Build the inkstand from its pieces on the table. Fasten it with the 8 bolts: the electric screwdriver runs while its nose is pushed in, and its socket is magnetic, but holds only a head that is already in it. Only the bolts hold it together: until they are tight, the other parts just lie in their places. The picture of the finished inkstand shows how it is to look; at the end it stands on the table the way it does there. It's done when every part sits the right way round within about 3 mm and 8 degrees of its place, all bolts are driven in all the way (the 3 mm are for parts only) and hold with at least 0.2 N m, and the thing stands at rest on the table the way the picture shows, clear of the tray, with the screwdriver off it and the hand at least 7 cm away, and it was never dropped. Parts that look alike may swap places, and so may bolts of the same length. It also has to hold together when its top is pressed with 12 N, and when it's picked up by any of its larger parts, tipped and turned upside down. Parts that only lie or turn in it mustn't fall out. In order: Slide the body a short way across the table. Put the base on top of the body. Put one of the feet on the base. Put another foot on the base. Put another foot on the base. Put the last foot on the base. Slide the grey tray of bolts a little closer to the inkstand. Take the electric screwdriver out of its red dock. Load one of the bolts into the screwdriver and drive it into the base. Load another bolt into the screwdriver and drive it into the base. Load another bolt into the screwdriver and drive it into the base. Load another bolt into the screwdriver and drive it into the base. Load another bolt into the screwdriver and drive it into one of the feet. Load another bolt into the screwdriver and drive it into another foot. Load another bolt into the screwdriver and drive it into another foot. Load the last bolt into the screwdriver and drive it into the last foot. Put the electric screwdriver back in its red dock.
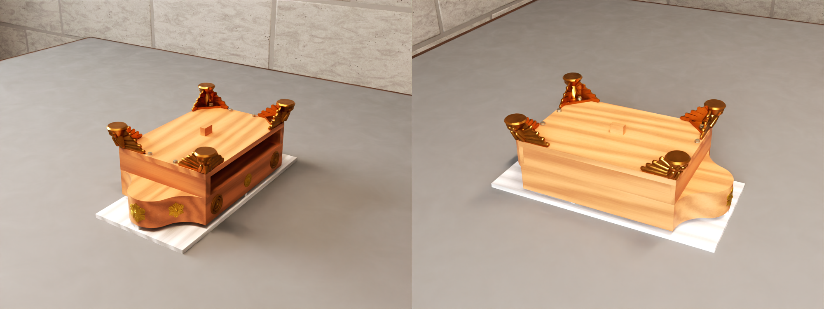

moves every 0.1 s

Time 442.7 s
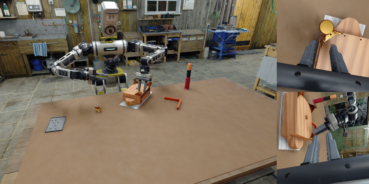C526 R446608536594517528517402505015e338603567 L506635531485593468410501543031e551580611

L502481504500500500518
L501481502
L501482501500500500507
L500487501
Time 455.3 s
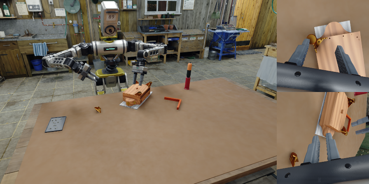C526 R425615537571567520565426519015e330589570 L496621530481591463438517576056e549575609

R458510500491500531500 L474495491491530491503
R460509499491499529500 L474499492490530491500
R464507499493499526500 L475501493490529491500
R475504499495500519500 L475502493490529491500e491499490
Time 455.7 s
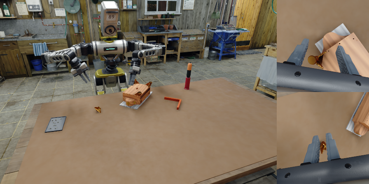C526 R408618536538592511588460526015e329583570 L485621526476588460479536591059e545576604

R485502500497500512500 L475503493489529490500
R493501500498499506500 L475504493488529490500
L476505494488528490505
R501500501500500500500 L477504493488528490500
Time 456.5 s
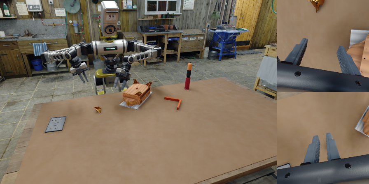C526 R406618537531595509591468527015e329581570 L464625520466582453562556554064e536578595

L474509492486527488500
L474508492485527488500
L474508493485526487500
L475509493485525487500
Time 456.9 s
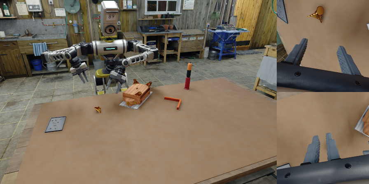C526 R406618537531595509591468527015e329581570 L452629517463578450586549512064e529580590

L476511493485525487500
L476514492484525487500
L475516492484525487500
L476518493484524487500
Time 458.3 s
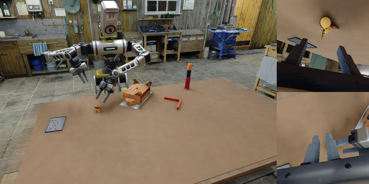C526 R406618537531595509591467527015e329581570 L433643511455570445580504440064e513585583

hold
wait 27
L500501500500500500494
L499502499
L497504497500501500486
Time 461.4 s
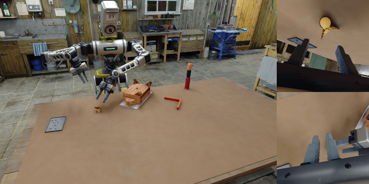C526 R406618537531595509591468527015e329581570 L433643511455570445580504440045e513585583

L495507495
L494509494500501500484
L493511493
L493512491500500500492
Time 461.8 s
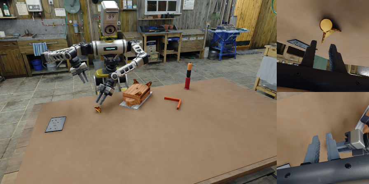C526 R406618537531595509591468527015e329581570 L430648508454570446579505439019e509588582

L493512491500500500500
L493511493500501500497
L494509494
L495507494
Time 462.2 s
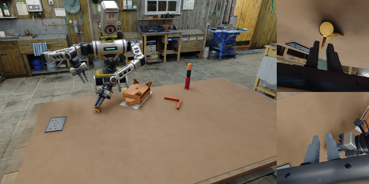C526 R406618537531595509591468527015e329581570 L427652505453570446578505438017e503591581

L496505496
L498502498
L499501499
L499500499499500500503
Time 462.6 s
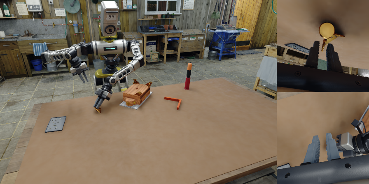C526 R406618537531595509591468527015e329581570 L426653504453570446578505438017e501592581

hold
L500500500500499500495
hold
hold
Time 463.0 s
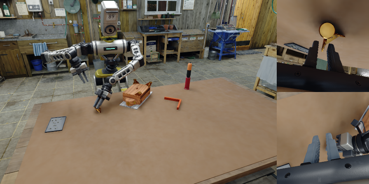C526 R406618537531595509591467527015e329581570 L426653504454570446579504439020e501592581

L500499500500501500505
L500499500500501500514
L501500500500500500500
L500500500500499500487
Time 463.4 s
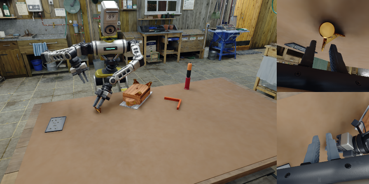C526 R406618537531595509591467527015e329581570 L426653504454570446579504438028e501592581

L500500500
hold
hold
L500500500500500500485
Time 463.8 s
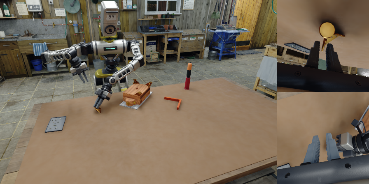C526 R406618537531595509591467527015e329581570 L426653504454570446579504439004e501592581

hold
hold
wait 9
R500501499500500500504 L500499500
R498503495499500501500 L500496500
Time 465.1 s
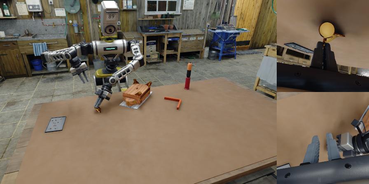C526 R406618537531595509591467527016e329581570 L426653504454570446579504439004e501592581

R496507490 L500490500
R492511483497501502500 L501483499
R489515476495502504505 L503479499502499501500
R485518468494502505500 L506477503505497502500
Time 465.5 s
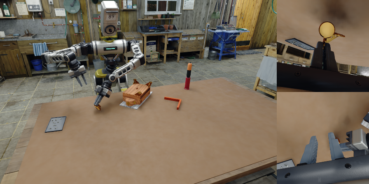C526 R403623529528596504592472527024e330582569 L426647503454570446579505439004e503588581

R483521462493503506505 L510477507509494504500
R480523459493503506500 L515480510514490506500
R478525458492503506504 L521484513518486508500
R477525457492503506500 L525488516521483509500
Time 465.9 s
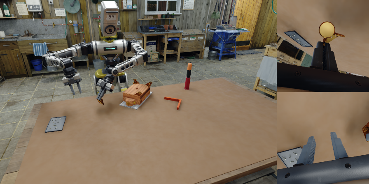C526 R395631515521598495595481525033e333585567 L432639507455575452585519451004e510583582

R477524458492503507500 L527490518524481509500
R479522460492503507500 L528492517525479508500
R480520463492502506503 L529492517524479506500
R483516468493502505500 L529492518524478505500
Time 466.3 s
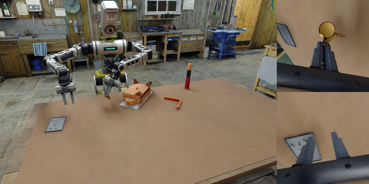C526 R385643495510598483597494523036e337588563 L445634515457585469590542493004e518580584

R487513473494502504500 L529492518524478504500
R492509481495501503500 L528492517524477503500
R495505488 L529492517523477502500
R497502494 L530491518523476500500
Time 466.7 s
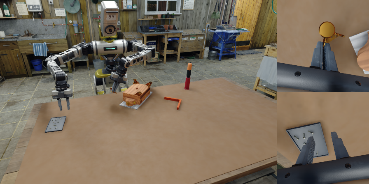C526 R380647487505597477598500521036e340589561 L457631523461591486583541537004e524576587

L531491518523476499500
L530491517522476498500
L528491516521476497500
L526494514519478496500
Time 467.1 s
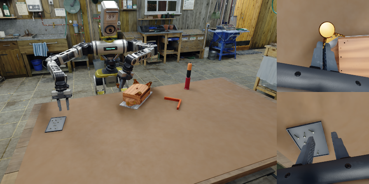C526 R380647486505597476598500521036e341589561 L470627530466594503563521575004e528572589

L523499512517482495500
L517507510513486496500e501497501
L511513507509490497500
L506517504
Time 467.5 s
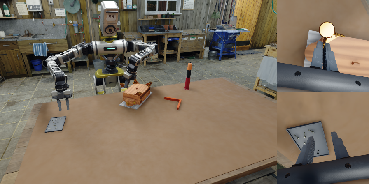C526 R380647486505597476598500521036e341590561 L477628534469594513546503589004e529571590

L502518502502498500500
L501514500
L501509500
hold
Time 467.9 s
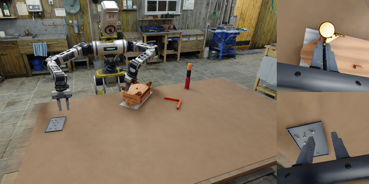C526 R380647486505597476598500521036e341590561 L478635535469594515543500590004e529574590

L500501500
hold
hold
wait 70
L500501500
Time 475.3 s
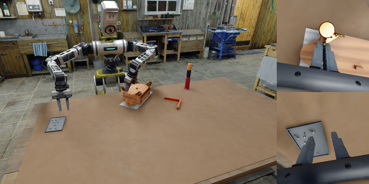C526 R380647486505597476598500521036e341590561 L478635535469594515544500590004e529574590

L499502500
L500504500
L500505500
L499505499
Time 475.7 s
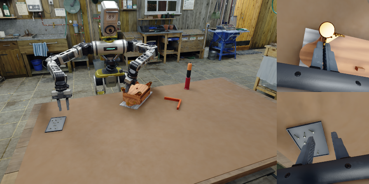C526 R380647486505597476598500521036e341590561 L478637535469594515543500590004e529575590

L499504499499500501500
L499503499
L500502500
L501500501
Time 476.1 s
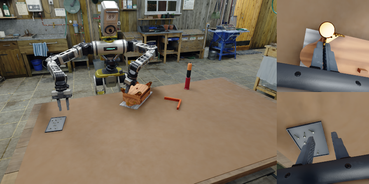C526 R380647486505597476598500521036e341590561 L478639534468594514543501590004e529576590

hold
L500500501
hold
L499501500501500500500
L499501499
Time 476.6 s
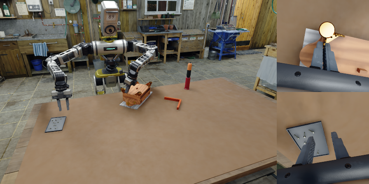C526 R380647486505597476598500521036e341590561 L478639535468594514543501590004e529576590

L500501498
L501500499
L501500500
L501500501
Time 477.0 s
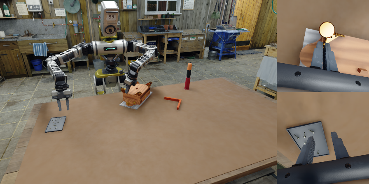C526 R380647486505597476598500521036e341590561 L478639534468594515543500590004e528577589

L500501501
hold
L499502500
hold
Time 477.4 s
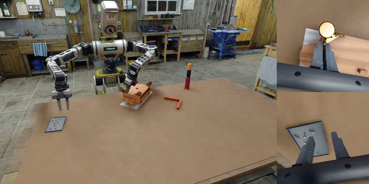C526 R380647486505597476598500521036e341590561 L478639534469594515543500590004e528577589

L500502500
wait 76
L500501500
L500500500
L500500500500500500515
L500500500500500500505
L500500500500500500507
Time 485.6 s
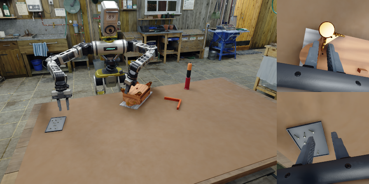C526 R380647486505597476598500521036e341590561 L478639534469594515543500590019e528577589

L501499499
L501496499
L502490499
L504485498500500500519
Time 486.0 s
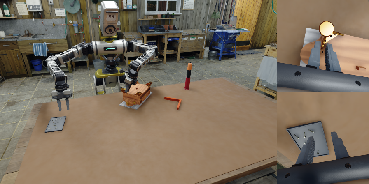C526 R380647486505597476598500521036e341590561 L479636534469594515543500590026e528576590

L505482497
L505481498500500500518
L504481499
L502483500500500500507
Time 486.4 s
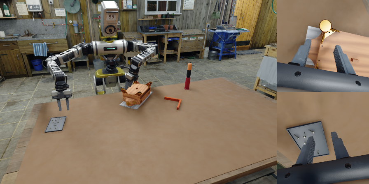C526 R380647486505597476598500521036e341590561 L481628533469594515543500590057e529572590

L500488499
L499494499
L499497499
hold
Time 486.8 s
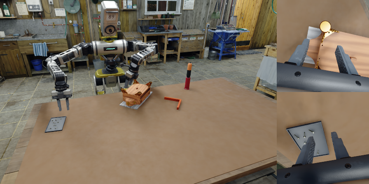C526 R380647486505597476598500521036e341590561 L481625533469594515543500590056e529571590

hold
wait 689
R500501500500501500497
R500502499
R500505499500500500491
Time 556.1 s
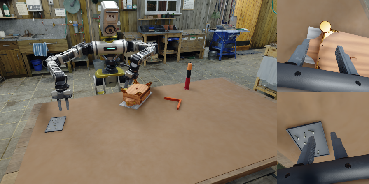C526 R380647486505597476598500520033e341590561 L481625533469594515543500590056e529571590

R500509498
R500512498500500500491
R501513498
R501514498499501500496
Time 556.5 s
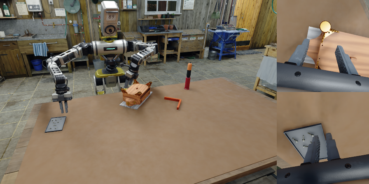C526 R380652485505597476598500521015e342591561 L481625533469594515543500590056e529571590

R501515497
R501515497
R501512497
R500509498
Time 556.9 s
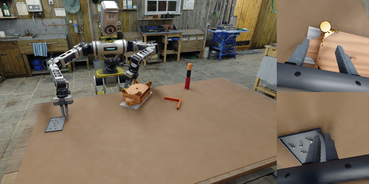C526 R381658484505597476598500520011e344594560 L481625533469594515543500590056e529571590

R499506498
R500504499
hold
hold
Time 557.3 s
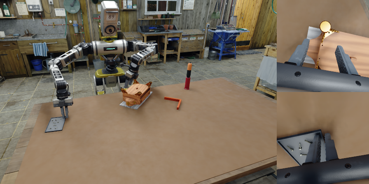C526 R381660483505597476598500520011e345595560 L481625533469594515543500590056e529571590

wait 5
R500500500500500500489
hold
hold
R500500500
hold
hold
hold
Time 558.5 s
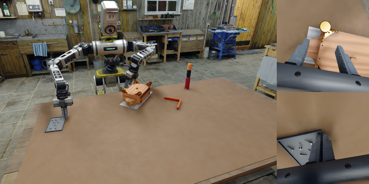C526 R381660483505597475598500520003e345595560 L481625533469594515543500590056e529571590

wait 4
R500500501
R500500502
R501500505
R501501509
R502501513501500500500 L500500501
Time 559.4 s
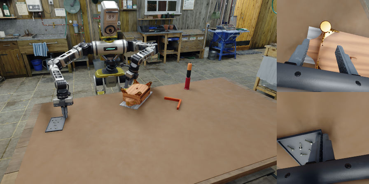C526 R381660484505597474598500520003e343595560 L481626533469594515543500590056e529571590

R503501518
R504501521
R504502522
R503502524
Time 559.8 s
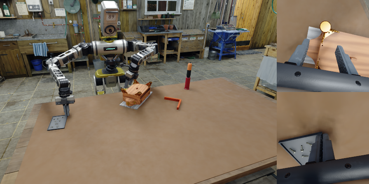C526 R381660490505596474598501520003e339594564 L480626533469594515543500590056e529571590

R502501525
R503502528
R503502528
R502504529
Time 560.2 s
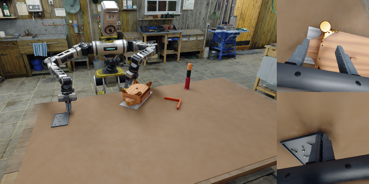C526 R382659498504596473598501520003e334593568 L481626533468594515543500590056e529571590

R501503527
R500501522e490494509
R500500520
R500500493
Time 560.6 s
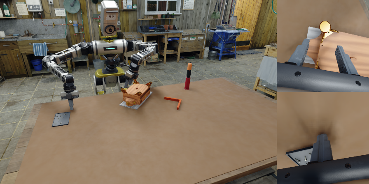C526 R382660508505597476598500520000e329591572 L481625533468594515543500590056e529570590

hold
hold
hold
hold
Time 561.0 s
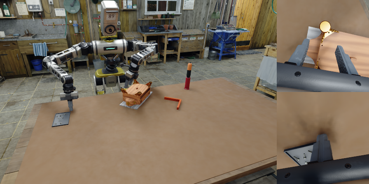C526 R382660505505597476598500520000e331592570 L481625533469594515543500590056e529570590

hold
hold
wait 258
R500496500
R500492500500501500514
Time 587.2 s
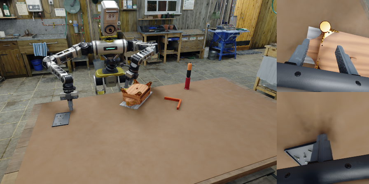C526 R383659505505597476598500520000e331591570 L481626533469594515543500590056e529570590

R499488500501504499506
R499486499502508498509
R498487498503515497500
R497490497504523497507
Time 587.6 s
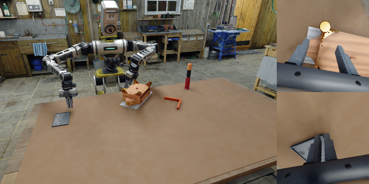C526 R382653505504598478600496503015e331590570 L481626533469594515543500590056e529570590

R496492496506528496500
R496494496506530495508
R496495496506531496500
R496495496506532497507
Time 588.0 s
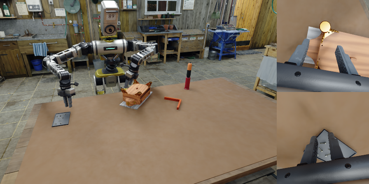C526 R380651503502599486590492458030e333590567 L481626533469594515543500590056e529570590

R497495496506532497500
R497495496505532497504
R497495497505532498500
R497496497506531499500
